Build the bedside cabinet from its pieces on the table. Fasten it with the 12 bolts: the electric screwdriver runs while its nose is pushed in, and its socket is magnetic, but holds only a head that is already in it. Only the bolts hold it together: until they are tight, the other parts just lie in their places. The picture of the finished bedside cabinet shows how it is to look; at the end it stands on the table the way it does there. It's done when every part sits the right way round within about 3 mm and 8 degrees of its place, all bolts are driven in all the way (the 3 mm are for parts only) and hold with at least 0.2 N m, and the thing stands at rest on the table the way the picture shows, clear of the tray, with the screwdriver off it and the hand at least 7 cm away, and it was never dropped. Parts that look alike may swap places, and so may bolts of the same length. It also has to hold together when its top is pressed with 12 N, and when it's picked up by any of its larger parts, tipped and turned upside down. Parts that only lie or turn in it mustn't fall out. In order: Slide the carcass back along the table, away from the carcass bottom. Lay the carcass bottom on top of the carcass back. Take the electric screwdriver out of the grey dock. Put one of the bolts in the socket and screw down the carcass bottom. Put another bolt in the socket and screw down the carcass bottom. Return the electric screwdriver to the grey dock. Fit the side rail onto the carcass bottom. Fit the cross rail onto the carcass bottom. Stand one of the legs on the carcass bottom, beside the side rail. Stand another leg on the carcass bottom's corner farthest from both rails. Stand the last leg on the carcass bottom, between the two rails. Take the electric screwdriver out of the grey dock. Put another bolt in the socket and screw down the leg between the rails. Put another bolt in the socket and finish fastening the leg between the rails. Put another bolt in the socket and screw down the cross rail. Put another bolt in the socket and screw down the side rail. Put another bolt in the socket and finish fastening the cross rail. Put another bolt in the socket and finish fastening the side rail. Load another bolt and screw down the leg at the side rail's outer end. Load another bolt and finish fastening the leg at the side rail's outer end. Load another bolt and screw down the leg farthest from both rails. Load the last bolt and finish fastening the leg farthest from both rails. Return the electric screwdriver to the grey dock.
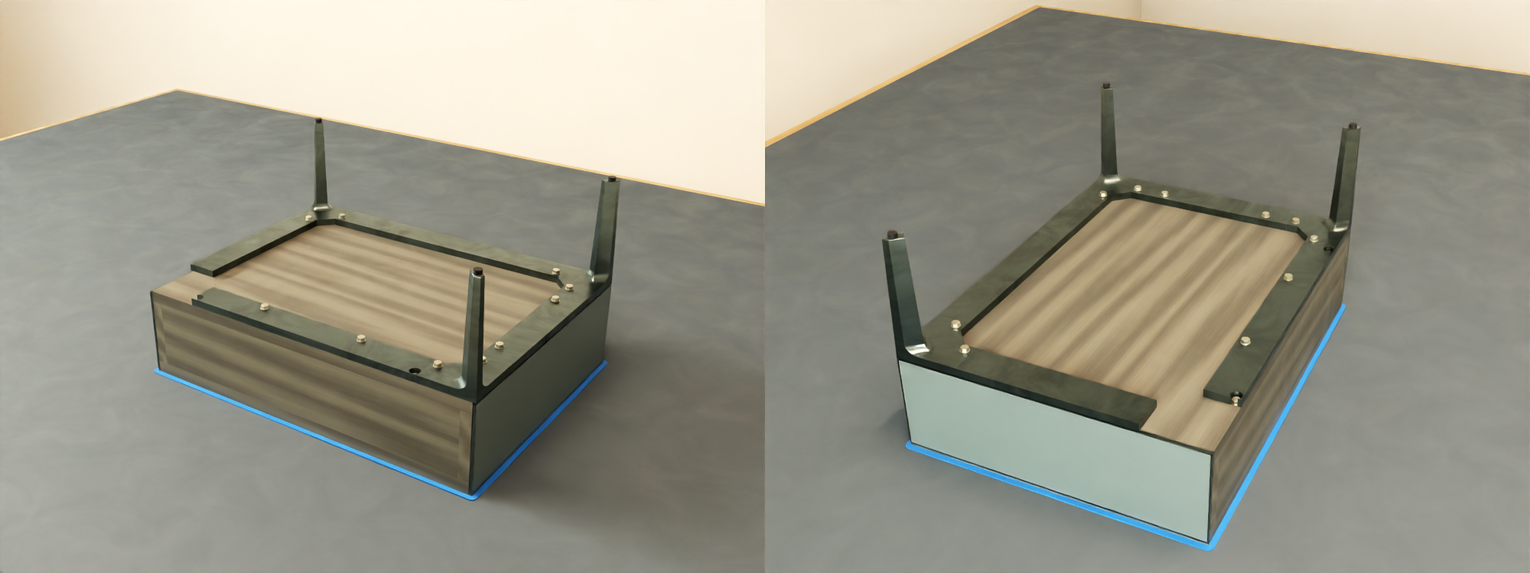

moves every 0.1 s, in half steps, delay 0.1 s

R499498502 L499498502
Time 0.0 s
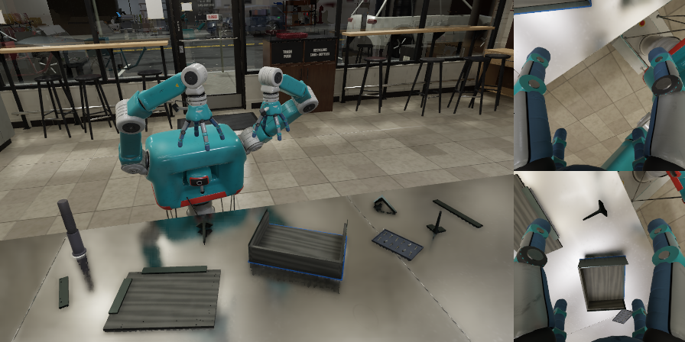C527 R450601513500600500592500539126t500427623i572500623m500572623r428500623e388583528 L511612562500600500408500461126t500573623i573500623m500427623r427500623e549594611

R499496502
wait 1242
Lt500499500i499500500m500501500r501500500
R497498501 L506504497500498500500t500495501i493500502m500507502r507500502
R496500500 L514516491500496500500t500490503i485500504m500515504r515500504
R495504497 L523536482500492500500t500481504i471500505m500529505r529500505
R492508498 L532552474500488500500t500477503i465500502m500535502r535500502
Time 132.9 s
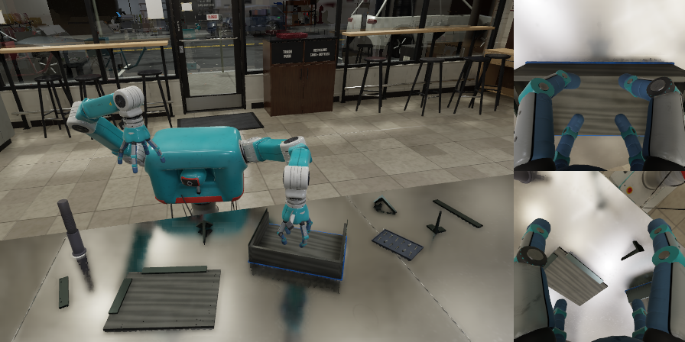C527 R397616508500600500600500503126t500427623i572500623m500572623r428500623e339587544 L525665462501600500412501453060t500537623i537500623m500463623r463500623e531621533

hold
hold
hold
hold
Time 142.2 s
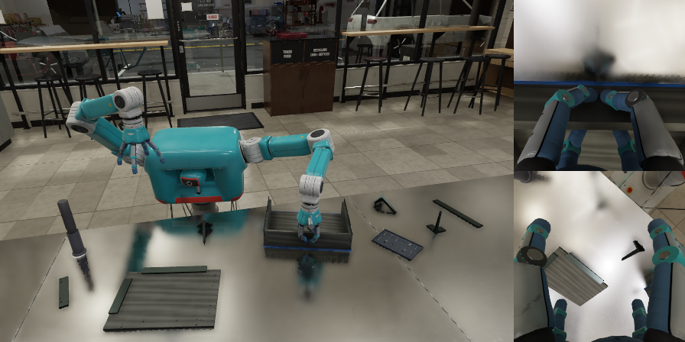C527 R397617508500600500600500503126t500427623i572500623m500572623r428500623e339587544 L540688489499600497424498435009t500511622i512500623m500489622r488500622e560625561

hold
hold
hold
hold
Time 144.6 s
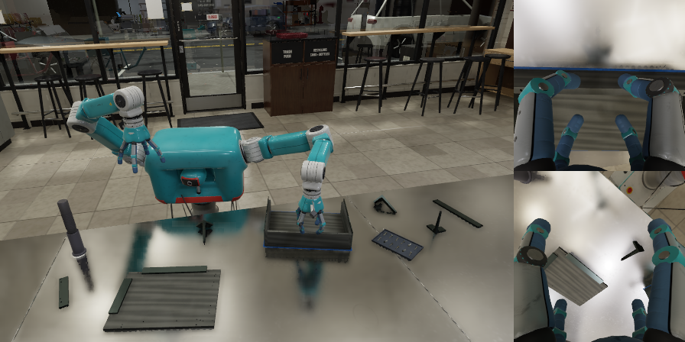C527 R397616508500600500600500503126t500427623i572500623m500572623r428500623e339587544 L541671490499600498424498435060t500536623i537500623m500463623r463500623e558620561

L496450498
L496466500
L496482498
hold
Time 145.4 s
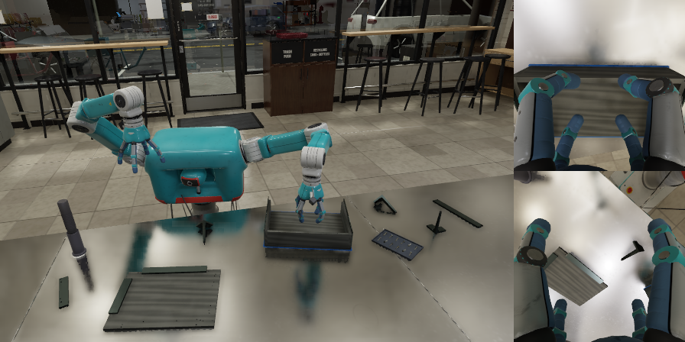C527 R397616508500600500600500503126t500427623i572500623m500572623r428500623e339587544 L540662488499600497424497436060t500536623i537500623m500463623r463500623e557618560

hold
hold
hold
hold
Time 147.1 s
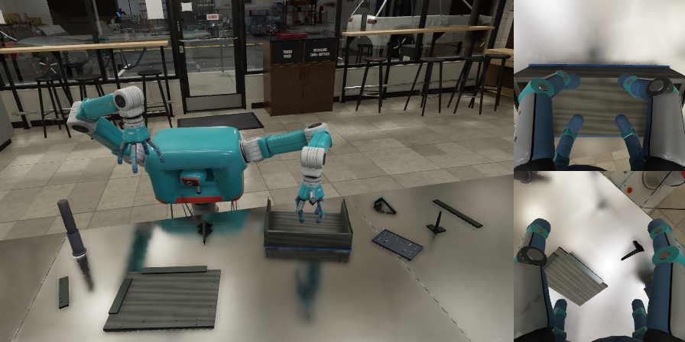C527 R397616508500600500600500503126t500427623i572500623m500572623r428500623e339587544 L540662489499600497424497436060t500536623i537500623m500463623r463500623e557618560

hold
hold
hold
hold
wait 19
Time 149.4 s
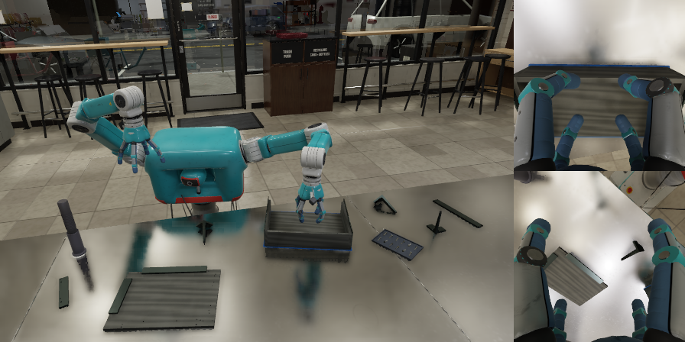C527 R397616508500600500600500503126t500427623i572500623m500572623r428500623e339587544 L540662489499600497424497436060t500536623i537500623m500463623r463500623e557618560

hold
hold
hold
hold
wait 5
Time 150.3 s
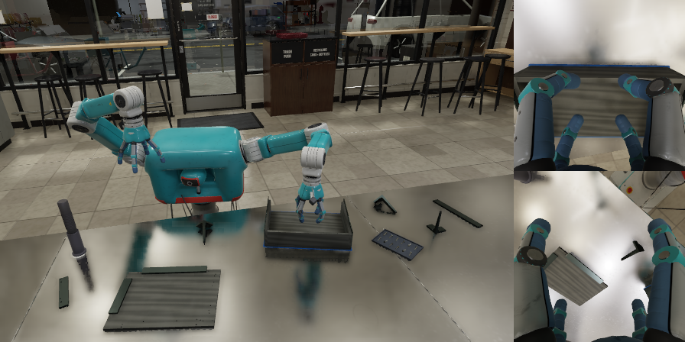C527 R397616508500600500600500503126t500427623i572500623m500572623r428500623e339587544 L540662489499600497424497436060t500536623i537500623m500463623r463500623e557618560

hold
hold
hold
hold
hold
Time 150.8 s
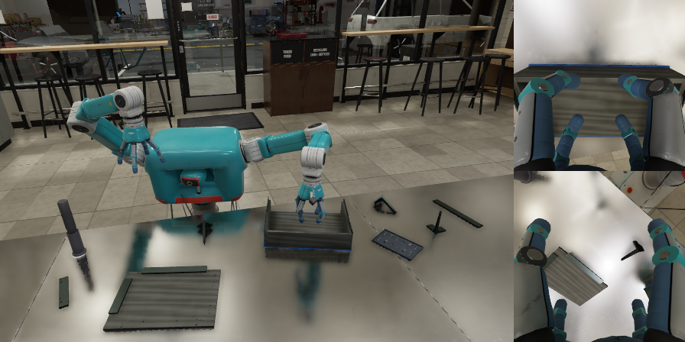C527 R397616508500600500600500503126t500427623i572500623m500572623r428500623e339587544 L540662489499600497424497436060t500536623i537500623m500463623r463500623e557618560

hold
hold
hold
hold
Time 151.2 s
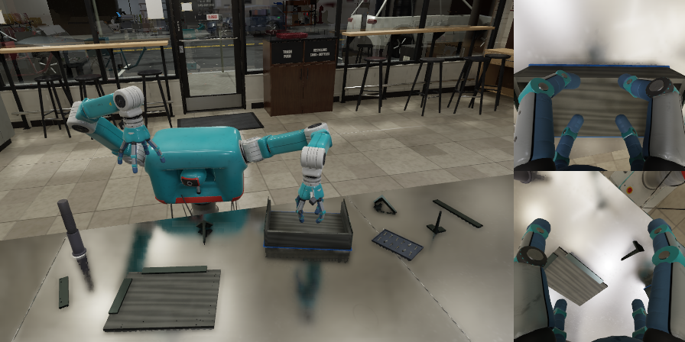C527 R397616508500600500600500503126t500427623i572500623m500572623r428500623e339587544 L540662489499600497424497436060t500536623i537500623m500463623r463500623e557618560

hold
hold
hold
hold
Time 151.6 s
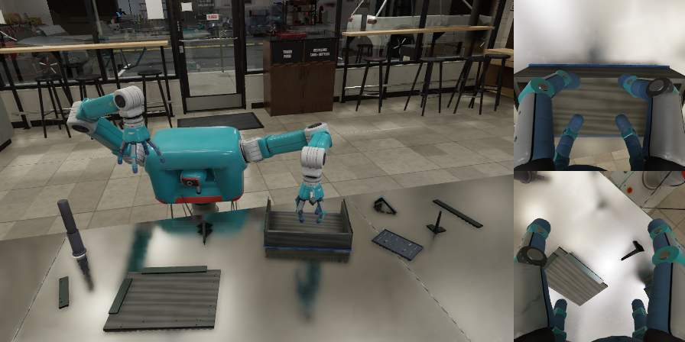C527 R397616508500600500600500503126t500427623i572500623m500572623r428500623e339587544 L540662489499600497424497436060t500536623i537500623m500463623r463500623e557618560

hold
hold
hold
hold
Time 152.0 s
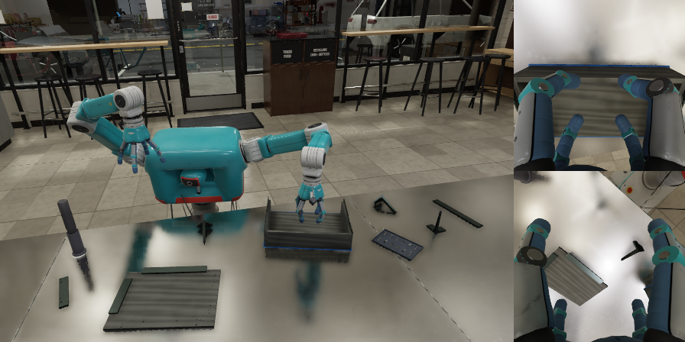C527 R397616508500600500600500503126t500427623i572500623m500572623r428500623e339587544 L540662489499600497424497436060t500536623i537500623m500463623r463500623e557618560

hold
hold
hold
hold
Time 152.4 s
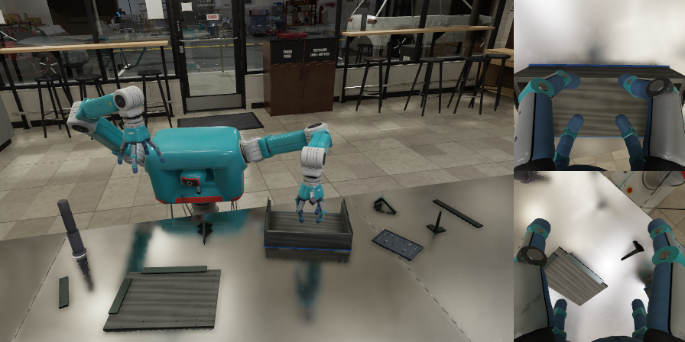C527 R397616508500600500600500503126t500427623i572500623m500572623r428500623e339587544 L540662489499600497424497436060t500536623i537500623m500463623r463500623e557618560

hold
hold
hold
hold
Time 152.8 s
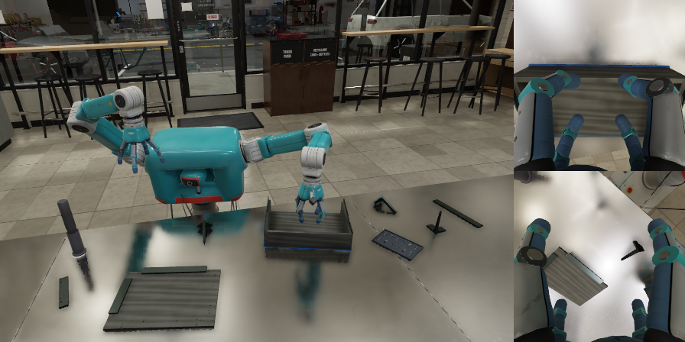C527 R397616508500600500600500503126t500427623i572500623m500572623r428500623e339587544 L540662489499600497424497436060t500536623i537500623m500463623r463500623e557618560

hold
hold
hold
hold
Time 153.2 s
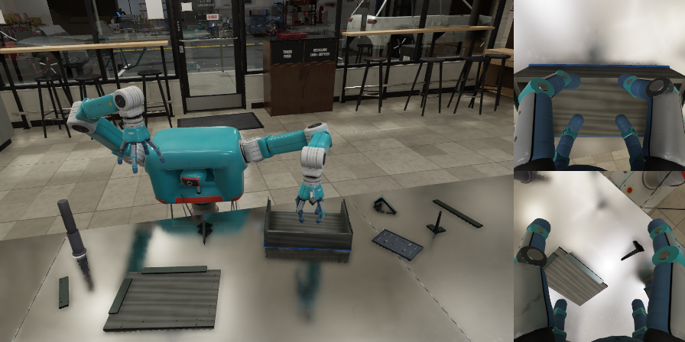C527 R397616508500600500600500503126t500427623i572500623m500572623r428500623e339587544 L540662489499600497424497436060t500536623i537500623m500463623r463500623e557618560

hold
hold
hold
hold
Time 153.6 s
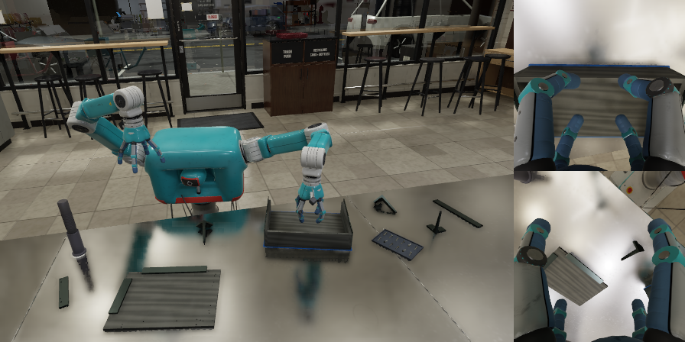C527 R397616508500600500600500503126t500427623i572500623m500572623r428500623e339587544 L540662489499600497424497436060t500536623i537500623m500463623r463500623e557618560

hold
hold
hold
hold
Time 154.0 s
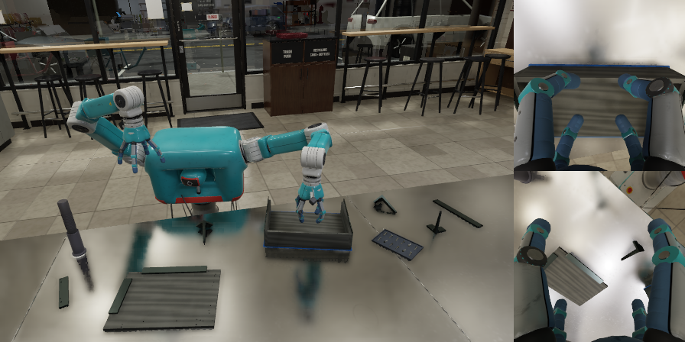C527 R397616508500600500600500503126t500427623i572500623m500572623r428500623e339587544 L540662489499600497424497436060t500536623i537500623m500463623r463500623e557618560

hold
hold
hold
hold
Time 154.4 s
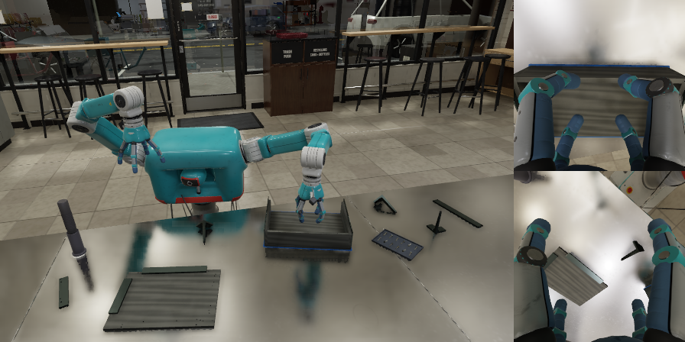C527 R397616508500600500600500503126t500427623i572500623m500572623r428500623e339587544 L540662489499600497424497436060t500536623i537500623m500463623r463500623e557618560

hold
hold
hold
hold
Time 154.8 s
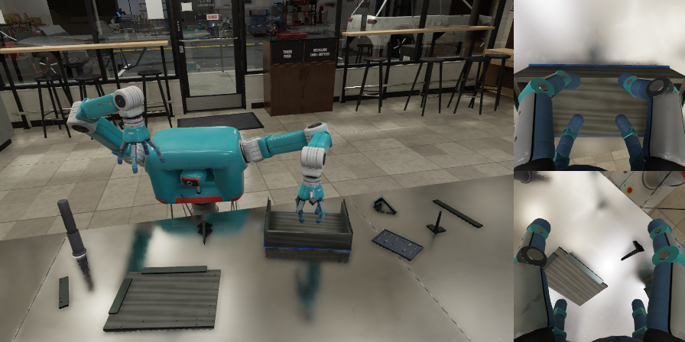C527 R397616508500600500600500503126t500427623i572500623m500572623r428500623e339587544 L540662489499600497424497436060t500536623i537500623m500463623r463500623e557618560

hold
hold
hold
hold
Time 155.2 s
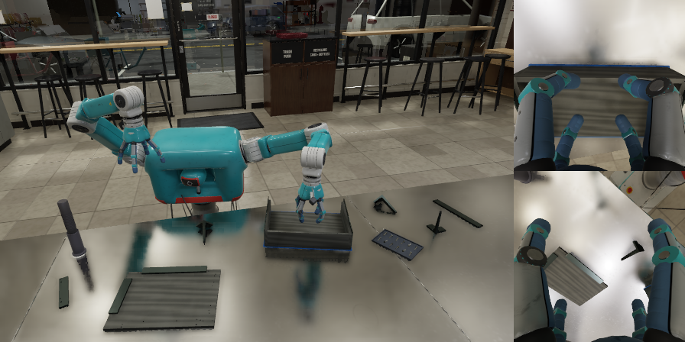C527 R397616508500600500600500503126t500427623i572500623m500572623r428500623e339587544 L540662489499600497424497436060t500536623i537500623m500463623r463500623e557618560

hold
hold
hold
hold
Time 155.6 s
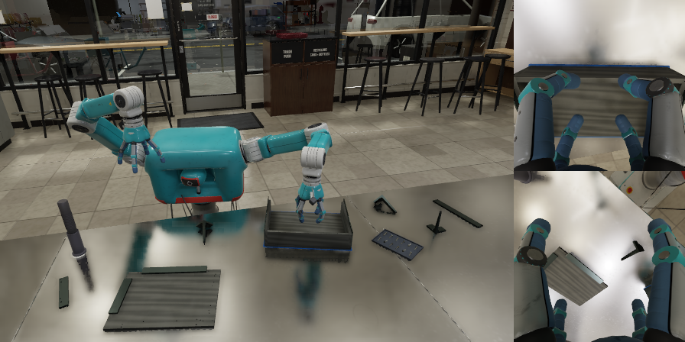C527 R397616508500600500600500503126t500427623i572500623m500572623r428500623e339587544 L540662489499600497424497436060t500536623i537500623m500463623r463500623e557618560

hold
hold
hold
hold
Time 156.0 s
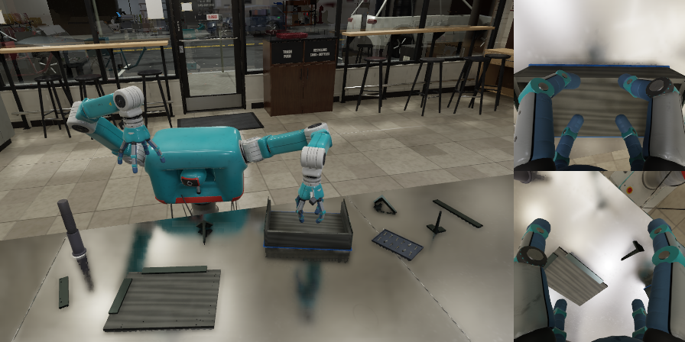C527 R397616508500600500600500503126t500427623i572500623m500572623r428500623e339587544 L540662489499600497424497436060t500536623i537500623m500463623r463500623e557618560

hold
hold
hold
hold
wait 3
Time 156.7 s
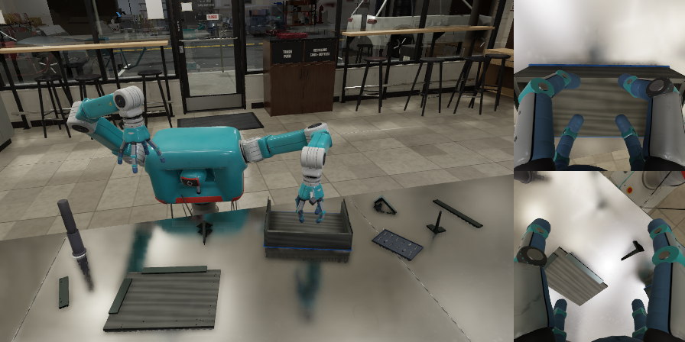C527 R397616508500600500600500503126t500427623i572500623m500572623r428500623e339587544 L540662489499600497424497436060t500536623i537500623m500463623r463500623e557618560

hold
hold
hold
hold
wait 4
